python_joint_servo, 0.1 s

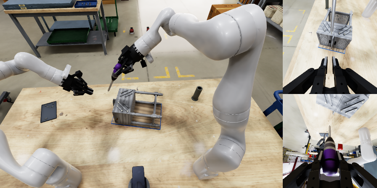R joints 43 24 32 88 -63 75 -72, 461 70 359, -8 73 -67, -98 -18 -9, 33. L joints -63 65 -86 105 25 56 65, 464 259 206, 0 -72 -70, -100 -4 3, 12. Camera -84 -5 821, 63 -4 -77, -7 -100 0
right.servo_j([0.756, 0.425, 0.553, 1.535, -1.100, 1.309, -1.250])
right.gripper.move(0.033)
left.servo_j([-1.108, 1.143, -1.504, 1.826, 0.433, 0.979, 1.135])
left.gripper.move(0.012)

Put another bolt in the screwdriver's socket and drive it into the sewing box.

right.servo_j([0.913, 0.361, 0.670, 1.561, -0.984, 1.263, -1.449])
right.gripper.move(0.022)
left.servo_j([-1.141, 1.101, -1.464, 1.810, 0.465, 1.038, 1.128])
